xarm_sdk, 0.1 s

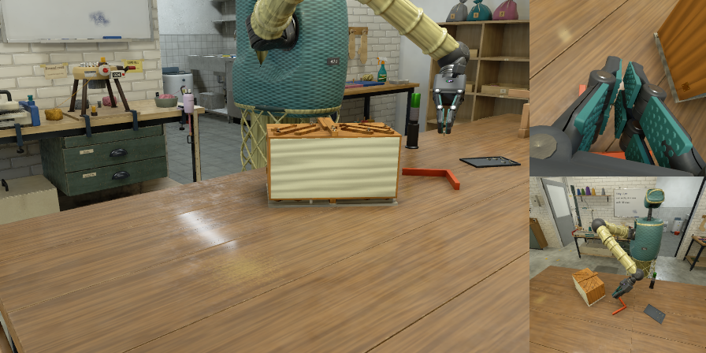R 816 -160 167, 39 -59 -71, -84 -54 -1, 6. Base. Camera 1552 -1230 387, -79 54 -29, 56 83 -1
arm.set_servo_cartesian([815.8, -160.4, 166.6, -179.1, -45.1, -58.2])
arm.set_gripper_position(48)
base.move(0.0, 0.0, 0.0)

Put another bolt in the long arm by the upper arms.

arm.set_servo_cartesian([816.6, -206.1, 182.5, -179.5, -52.5, -62.9])
arm.set_gripper_position(44)
base.move(0.1, 0.0, 0.0)
